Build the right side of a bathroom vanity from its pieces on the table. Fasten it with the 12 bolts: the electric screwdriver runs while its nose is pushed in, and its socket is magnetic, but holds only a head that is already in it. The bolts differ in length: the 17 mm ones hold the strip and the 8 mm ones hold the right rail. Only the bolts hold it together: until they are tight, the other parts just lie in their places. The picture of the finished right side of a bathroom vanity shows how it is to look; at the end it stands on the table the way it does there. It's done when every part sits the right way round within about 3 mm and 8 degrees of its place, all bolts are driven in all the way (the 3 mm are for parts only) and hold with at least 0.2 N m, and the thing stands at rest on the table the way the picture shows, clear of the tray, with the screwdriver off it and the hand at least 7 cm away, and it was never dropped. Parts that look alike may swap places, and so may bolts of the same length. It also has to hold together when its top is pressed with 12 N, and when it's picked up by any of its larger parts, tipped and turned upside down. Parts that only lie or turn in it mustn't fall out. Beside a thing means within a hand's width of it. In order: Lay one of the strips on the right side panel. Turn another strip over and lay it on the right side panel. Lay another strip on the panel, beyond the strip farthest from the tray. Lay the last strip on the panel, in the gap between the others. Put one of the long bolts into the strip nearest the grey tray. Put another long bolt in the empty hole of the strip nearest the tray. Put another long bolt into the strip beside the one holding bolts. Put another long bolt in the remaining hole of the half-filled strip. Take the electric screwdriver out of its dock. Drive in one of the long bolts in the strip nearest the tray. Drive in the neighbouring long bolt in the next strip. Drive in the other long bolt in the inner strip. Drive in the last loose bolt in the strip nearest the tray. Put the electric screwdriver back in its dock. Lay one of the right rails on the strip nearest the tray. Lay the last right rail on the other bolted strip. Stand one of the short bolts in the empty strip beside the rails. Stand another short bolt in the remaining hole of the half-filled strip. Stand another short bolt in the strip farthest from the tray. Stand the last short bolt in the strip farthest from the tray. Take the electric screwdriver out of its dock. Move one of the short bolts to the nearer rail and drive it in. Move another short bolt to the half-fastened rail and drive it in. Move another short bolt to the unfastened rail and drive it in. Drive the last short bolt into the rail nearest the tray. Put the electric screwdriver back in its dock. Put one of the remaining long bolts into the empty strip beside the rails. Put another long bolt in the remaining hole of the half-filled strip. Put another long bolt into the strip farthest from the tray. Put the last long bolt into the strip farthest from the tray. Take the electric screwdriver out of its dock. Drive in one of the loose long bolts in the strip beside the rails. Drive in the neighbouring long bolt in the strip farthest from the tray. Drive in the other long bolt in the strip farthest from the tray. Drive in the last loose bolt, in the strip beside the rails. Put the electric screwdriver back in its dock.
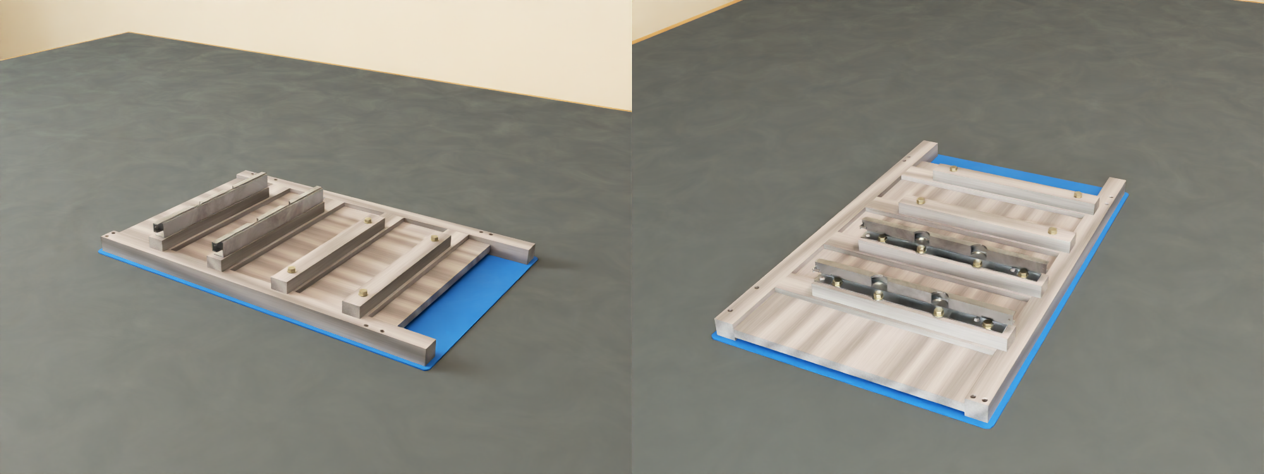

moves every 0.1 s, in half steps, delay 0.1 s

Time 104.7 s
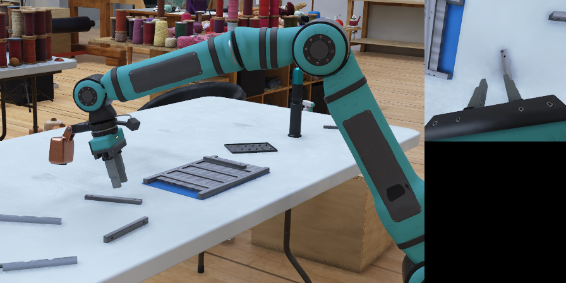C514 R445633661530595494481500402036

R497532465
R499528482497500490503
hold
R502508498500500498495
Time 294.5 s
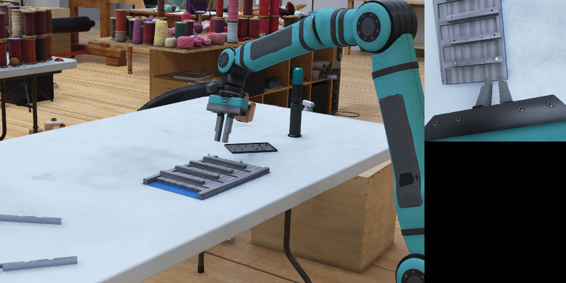C514 R509626749487595473412502547015

R592512602570450464503
R588510604573450468500
R584506605577450471497
R581504607578450477500
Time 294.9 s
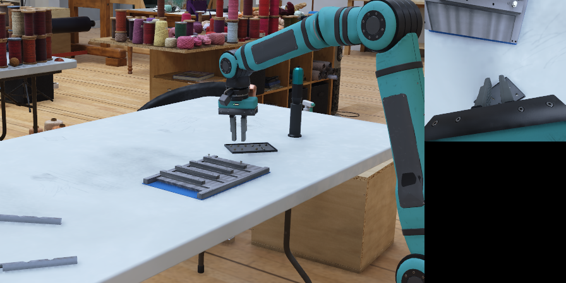C514 R523628765508599509403505524018

R579502607580450481500
R575500606581450488500
R572500602578452491500
R560504584569456496500
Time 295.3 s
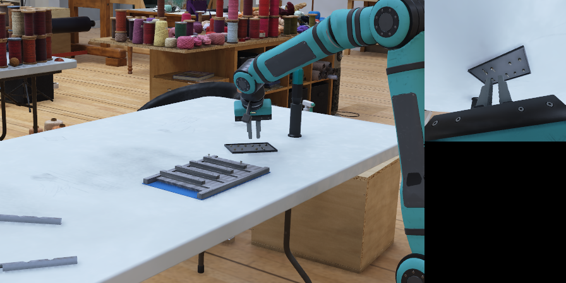C514 R536629783509586551400509502013

R549512566557462500500
R537518550546468503500
R524528532532478503500
R512534516518486503500
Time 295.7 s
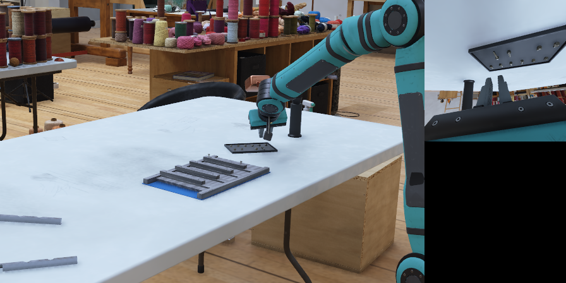C514 R544631795497566575402512486013

R505528505
hold
hold
hold
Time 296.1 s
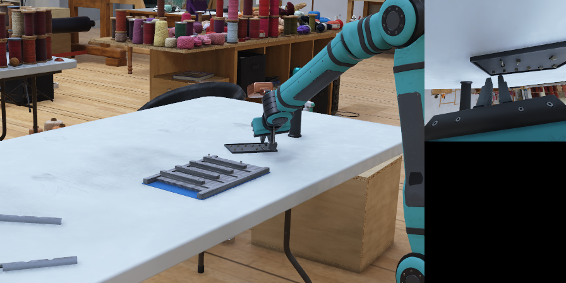C514 R545635796493561579402512482013

hold
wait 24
R500500498
R499504496
R501508496
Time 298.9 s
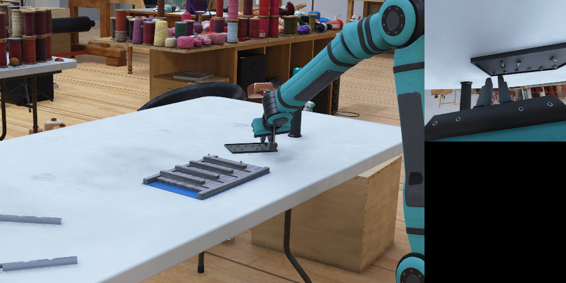C514 R545635796493561579402512482013

R501510496
R501508496
hold
hold
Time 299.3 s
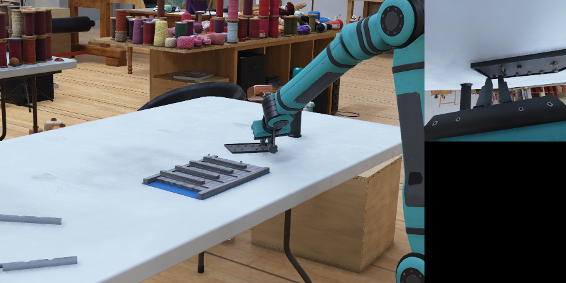C514 R545637796493561579402512482013

hold
R500498498502500500487
hold
hold
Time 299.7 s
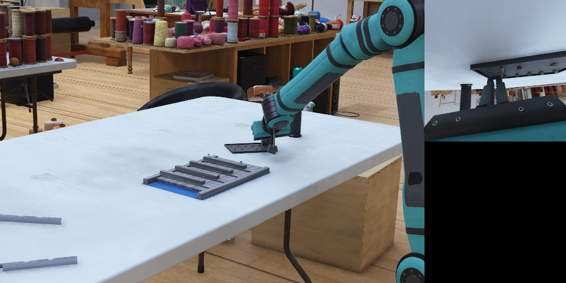C514 R545637796493561579402512482006

R500496498500500500500
hold
hold
hold
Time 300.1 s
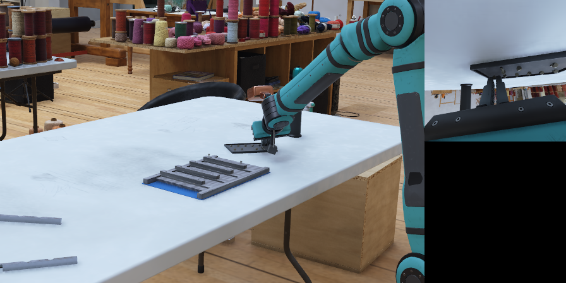C514 R545637796493561579402512482006

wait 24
R501492496
R501476494498500500500
R498460486494504499500
R492456469484510500500
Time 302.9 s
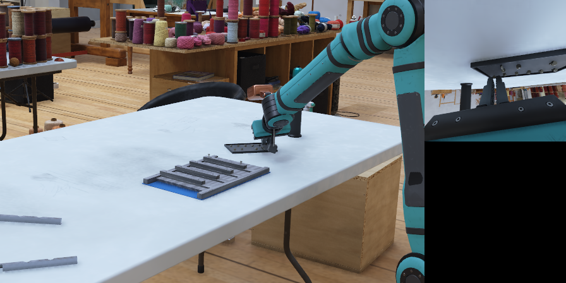C514 R545636796493561579402512482006

R485458449474516498500
R477470422462522498500
R467482396448528498500
R460490373437534503500
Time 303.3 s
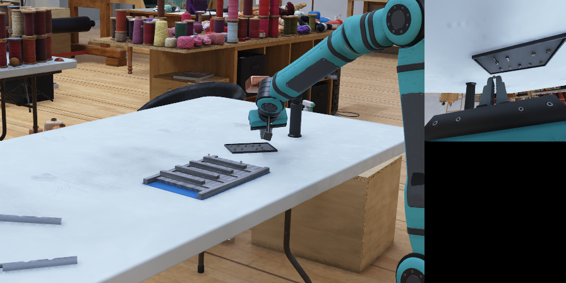C514 R543630788501572569401511490006

R452492358428538506500
R449492349426540509500
R446490344425540513500
R446486346425540517500
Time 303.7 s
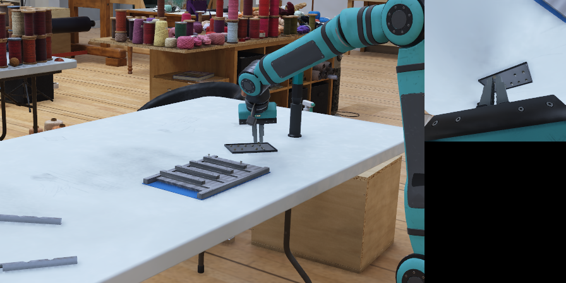C514 R536630767509592538400507507006

R443484348426540519500
R443482350428540524500
R441480352429542528500
R441478354431542532500
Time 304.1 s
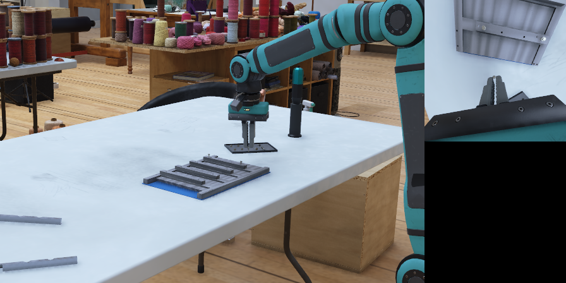C514 R527628743503600499403503526006

R438476355434542535500
R443484368440538534500
R450496386449534533500
R464510416462526525500
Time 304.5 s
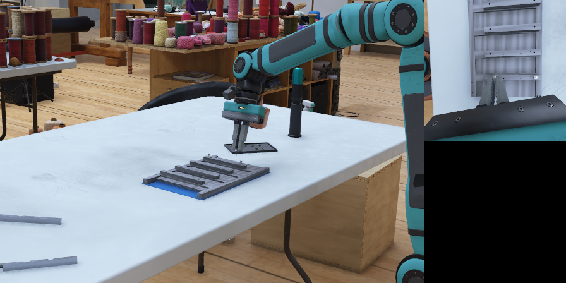C514 R518625721482593468411499546006

R479524448475516517500
R492524475
R499518490495504503500
hold
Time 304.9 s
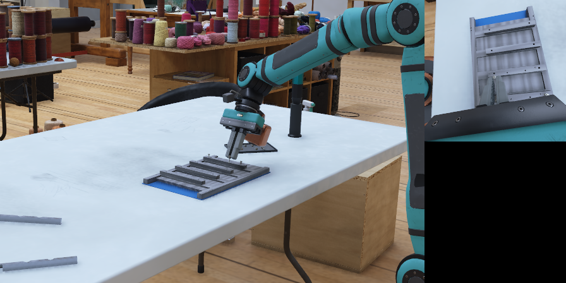C514 R514628713471586457415498553006

hold
hold
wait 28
R499498496
R497502493
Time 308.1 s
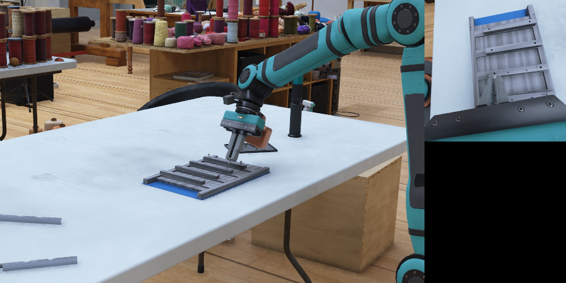C514 R514629713471585457416498554006

R495504491
R496506489
R496506489
R496506487
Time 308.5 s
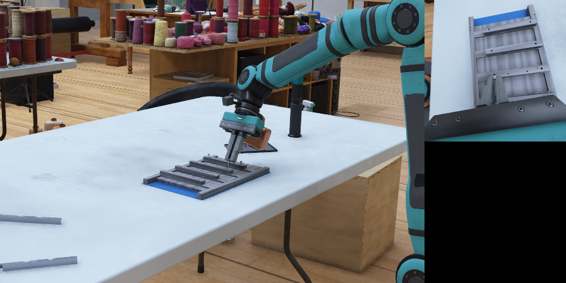C514 R514630712471586457416498554006

R497504490
R499504492
R501504496
hold
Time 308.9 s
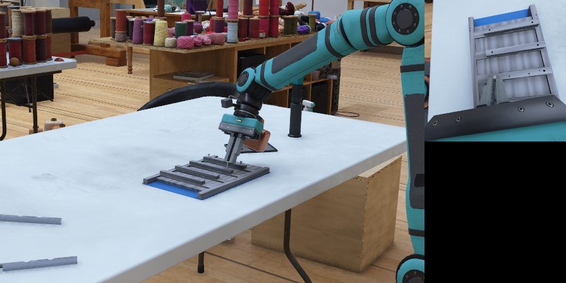C514 R513631710471586457416498554006

R500502498
hold
R500502498
R500502498
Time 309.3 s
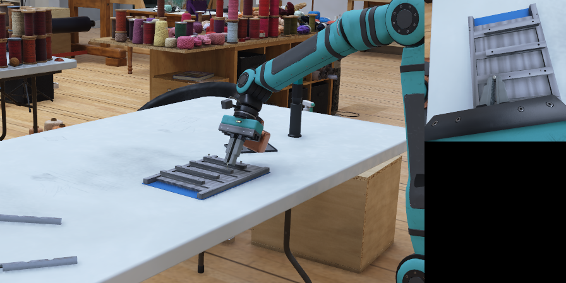C514 R513632710471585457416498554006

R500504498
R500504498
R500504498
R500504498
